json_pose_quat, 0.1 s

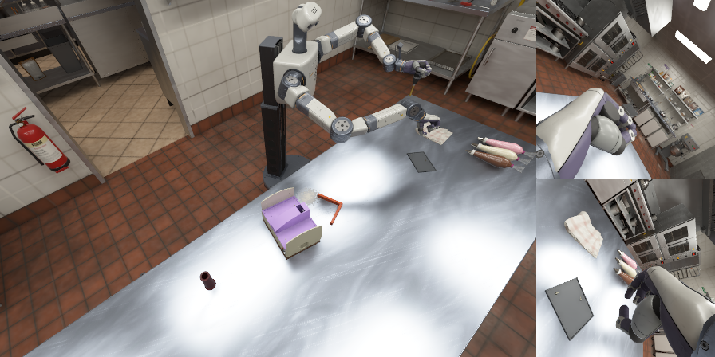R 767 -124 195, 42 -16 -89, 60 79 14, 4, tips 18 33 107, 18 61 108, 6 44 74, -10 40 65, -22 39 60. L 705 151 377, 60 -80 1, -80 -60 -4, 0, tips 18 -33 122, 22 -41 122, 5 -34 118, -10 -39 74, -22 -37 73. Base. Camera 473 -1349 1075, -30 59 -75, 92 38 -7
{"right": {"position": [0.767, -0.124, 0.195], "rotation": [0.230, 0.326, 0.917, -0.006], "gripper": 0.004, "thumb": [0.018, 0.033, 0.107], "index": [0.018, 0.061, 0.108], "middle": [0.006, 0.044, 0.074], "ring": [-0.010, 0.040, 0.065], "little": [-0.022, 0.039, 0.060]}, "left": {"position": [0.705, 0.151, 0.377], "rotation": [0.305, 0.623, -0.327, 0.642], "gripper": 0.000, "thumb": [0.018, -0.033, 0.122], "index": [0.022, -0.041, 0.122], "middle": [0.005, -0.034, 0.118], "ring": [-0.010, -0.039, 0.074], "little": [-0.022, -0.037, 0.073]}, "base": [0.000, 0.000, 0.000]}

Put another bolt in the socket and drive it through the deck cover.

{"right": {"position": [0.766, -0.126, 0.196], "rotation": [0.230, 0.327, 0.917, -0.004], "little": [-0.021, 0.039, 0.059]}, "left": {"position": [0.704, 0.149, 0.379], "rotation": [0.304, 0.625, -0.328, 0.640], "thumb": [0.022, -0.050, 0.116], "index": [0.016, -0.026, 0.112], "middle": [0.004, -0.033, 0.117], "ring": [-0.010, -0.040, 0.066], "little": [-0.022, -0.039, 0.060]}, "base": [0.020, 0.036, 0.007]}
